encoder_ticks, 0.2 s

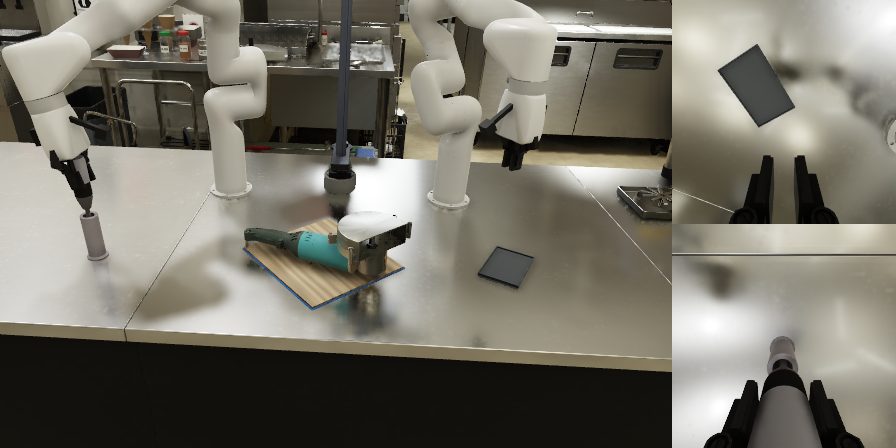R joints 30 10 -69 114 21 71 -137, 457 -559 211, 1 22 -98, 100 0 1, 38. L joints -37 -35 20 141 11 72 -84, 365 400 260, 0 1 -100, -87 -50 0, 15. Camera 1468 48 674, -88 -3 -48, -5 100 3
2390,2164,1267,3344,2285,2859,487,38,1628,1654,2272,3651,2177,2871,1094,15

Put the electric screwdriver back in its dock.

2387,2167,1270,3352,2288,2851,484,0,1628,1654,2272,3651,2177,2872,1094,15
